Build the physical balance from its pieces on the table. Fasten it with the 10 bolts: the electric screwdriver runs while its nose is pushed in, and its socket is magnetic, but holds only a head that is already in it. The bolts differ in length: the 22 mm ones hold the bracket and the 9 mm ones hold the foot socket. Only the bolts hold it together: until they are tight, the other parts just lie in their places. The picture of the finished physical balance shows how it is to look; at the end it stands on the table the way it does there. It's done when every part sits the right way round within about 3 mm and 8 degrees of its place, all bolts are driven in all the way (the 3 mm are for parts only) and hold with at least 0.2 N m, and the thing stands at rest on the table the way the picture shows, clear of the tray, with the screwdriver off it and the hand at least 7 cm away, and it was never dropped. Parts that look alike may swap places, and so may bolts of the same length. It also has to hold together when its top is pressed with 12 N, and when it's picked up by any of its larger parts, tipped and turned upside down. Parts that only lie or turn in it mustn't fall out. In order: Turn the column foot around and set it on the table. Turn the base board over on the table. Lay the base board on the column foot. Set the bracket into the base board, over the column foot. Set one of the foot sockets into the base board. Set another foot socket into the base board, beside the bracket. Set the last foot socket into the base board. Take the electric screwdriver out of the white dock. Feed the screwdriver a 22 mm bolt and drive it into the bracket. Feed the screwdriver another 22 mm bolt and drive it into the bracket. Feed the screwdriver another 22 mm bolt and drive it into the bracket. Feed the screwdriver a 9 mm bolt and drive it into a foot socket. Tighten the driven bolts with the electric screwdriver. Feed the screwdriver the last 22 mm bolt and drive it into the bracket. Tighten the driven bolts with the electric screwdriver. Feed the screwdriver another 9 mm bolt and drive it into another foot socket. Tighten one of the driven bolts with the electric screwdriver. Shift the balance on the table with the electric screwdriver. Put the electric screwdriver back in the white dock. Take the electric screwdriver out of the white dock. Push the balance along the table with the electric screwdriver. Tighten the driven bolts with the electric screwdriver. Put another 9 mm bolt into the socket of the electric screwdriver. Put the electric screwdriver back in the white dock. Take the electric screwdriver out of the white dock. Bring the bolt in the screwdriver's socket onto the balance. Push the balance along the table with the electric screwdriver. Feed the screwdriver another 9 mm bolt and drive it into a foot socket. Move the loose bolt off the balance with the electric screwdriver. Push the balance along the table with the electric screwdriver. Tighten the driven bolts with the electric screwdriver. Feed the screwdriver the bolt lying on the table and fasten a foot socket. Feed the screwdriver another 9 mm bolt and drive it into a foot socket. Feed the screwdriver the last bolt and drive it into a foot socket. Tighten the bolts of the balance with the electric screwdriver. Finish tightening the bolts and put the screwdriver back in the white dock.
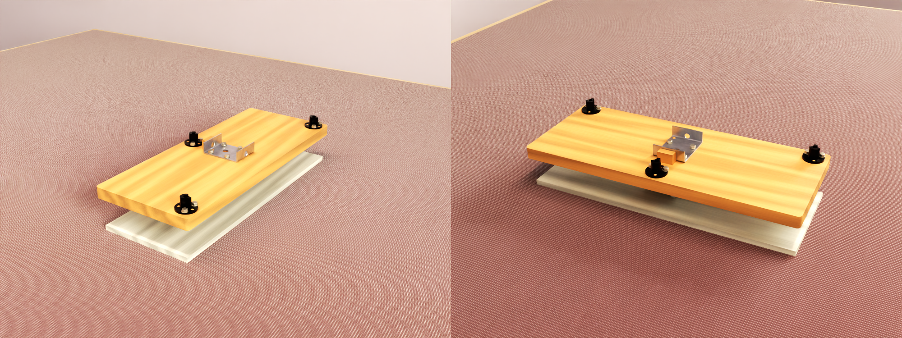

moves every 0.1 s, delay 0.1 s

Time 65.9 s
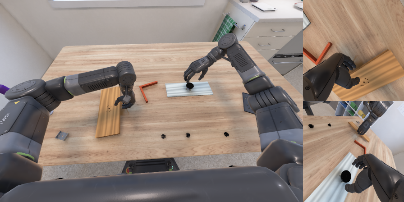C558 R566612359499600500403499477067t515506624i521588626m504587625r488588622l473587610e605574294 L458623320426566489435425489031t515476625i521430625m504430625r488429622l472427609e406570298 E497553

L495514498
L496510498
L496508498
L497506498
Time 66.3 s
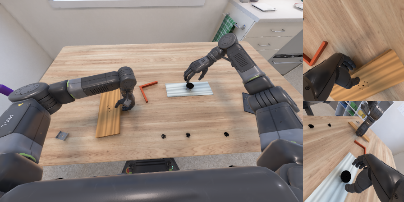C558 R566612359499600500403499477067t515506624i521588626m504587625r488588622l473587610e605574294 L457627320426566489435425489031t515476625i521430625m504430625r488429622l472427609e406572297 E497553

L498504499
hold
Lm500497501
L497502499m500495501
hold
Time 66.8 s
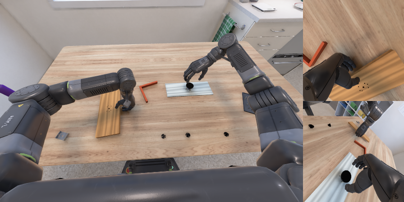C558 R566612359499600500403499477067t515506624i521588626m504587625r488588622l473587610e605575295 L457629320426567490434426489030t515477625i521430625m504433624r488429622l472427609e405573297 E497553

Lm500494502
Lm500493502
Lm500492502
hold
Lm499491502
Lm499491503
hold
Lm499490503
hold
Lm500490502
hold
Lm500489502
L496502499
L494502499
L492503498m499489501
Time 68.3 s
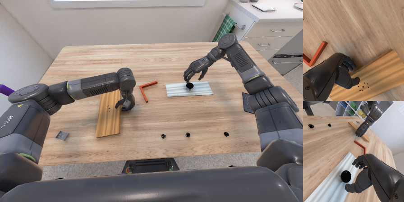C558 R566612359499600500403499477067t515506624i521588626m504587625r488588622l473587610e605575295 L457628320426567490434426489031t515477625i521430625m504431626r488429622l472427609e405572296 E497553

L489503498
L487504497
L485504497
L483505497
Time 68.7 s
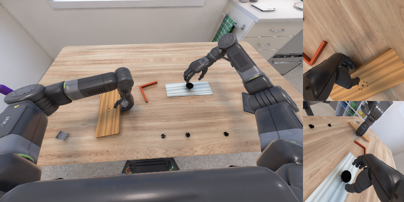C558 R566612359499600500403499477067t515506624i521588626m504587625r488588622l473587610e604575295 L455628320427568491433427489033t515477625i521430625m504426625r488429622l472427609e401572295 E497553

L482505497m499496502
L483505497m500497502
L484505497
L487505497m500497501
